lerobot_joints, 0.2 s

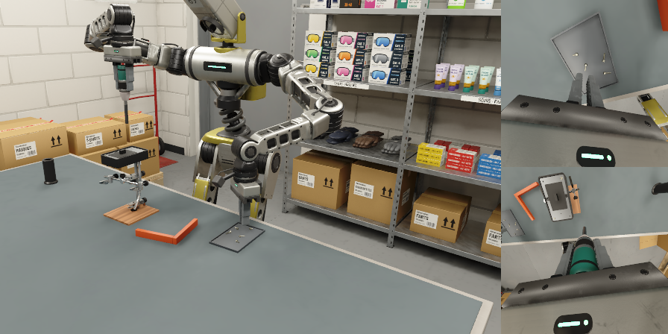R joints 110 37 -85 99 -72 104 -115, 421 -144 387, 1 -1 -100, 0 -100 1, 34. L joints 58 53 -75 88 -108 78 -6, 458 308 58, 0 0 -100, -65 -76 0, 10. Torso joints 437. Base. Camera 1419 835 595, -83 -44 -33, -48 88 2
{"right_j1.pos": 110.2, "right_j2.pos": 37.1, "right_j3.pos": -84.9, "right_j4.pos": 98.7, "right_j5.pos": -71.6, "right_j6.pos": 104.3, "right_j7.pos": -115.3, "right_grip.pos": 31, "left_j1.pos": 57.9, "left_j2.pos": 53.4, "left_j3.pos": -75.2, "left_j4.pos": 88.1, "left_j5.pos": -108.4, "left_j6.pos": 78.2, "left_j7.pos": -6.4, "left_grip.pos": 9, "t1.pos": 436.6, "forward.pos": 0.0, "left.pos": 0.0, "turn_left.pos": 0.0}

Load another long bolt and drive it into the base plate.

{"right_j1.pos": 110.3, "right_j2.pos": 37.1, "right_j3.pos": -84.8, "right_j4.pos": 98.7, "right_j5.pos": -71.5, "right_j6.pos": 104.4, "right_j7.pos": -115.3, "right_grip.pos": 0, "left_j1.pos": 56.2, "left_j2.pos": 52.6, "left_j3.pos": -75.3, "left_j4.pos": 86.7, "left_j5.pos": -109.5, "left_j6.pos": 76.6, "left_j7.pos": -0.7, "left_grip.pos": 9, "t1.pos": 436.7, "forward.pos": 0.0, "left.pos": 0.0, "turn_left.pos": 0.0}
